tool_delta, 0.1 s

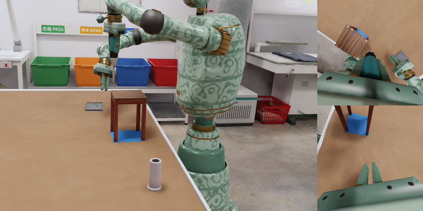R -258 427 1719, 6 84 -54, -82 -27 -51, 12. L -190 206 1552, 0 100 1, -63 -1 78, 34. Base. Camera 588, 1 28 96, 100 -5 0

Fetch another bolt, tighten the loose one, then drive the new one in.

R446488495505486481500 L522464496500500500466 B500500500
